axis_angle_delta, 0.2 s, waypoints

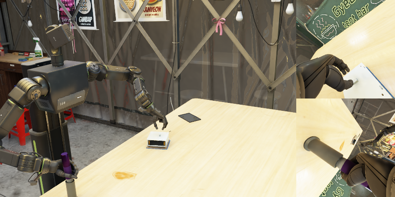R 457 -317 123, 92 15 -35, -20 97 -12, 0, tips 13 38 101, 18 43 104, 3 38 101, -10 41 102, -23 42 92. L 477 319 108, 4 -3 -100, -92 -39 -2, 22, tips 13 -22 104, 20 -56 106, 5 -57 105, -8 -34 55, -18 -33 50. Base. Camera 1398 -1080 837, -55 77 -31, 82 57 -5

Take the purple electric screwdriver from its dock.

right position: -0.2 0.0 1.2; rotation: 0.10 0.93 -0.34 0.2; gripper: 0.0; thumb: 0.4 2.7 -1.6; index: -0.2 -2.1 -1.2; middle: 0.1 -0.3 -0.1; little: 0.0 0.0 0.0
left position: 0.0 0.0 0.0; rotation: -0.89 -0.39 -0.22 0.1; thumb: 0.0 0.0 0.0; index: 0.0 0.0 0.0; middle: 0.0 0.0 0.0; ring: 0.0 0.0 0.0; little: 0.0 0.0 0.0
base: 0.0 0.0 0.0
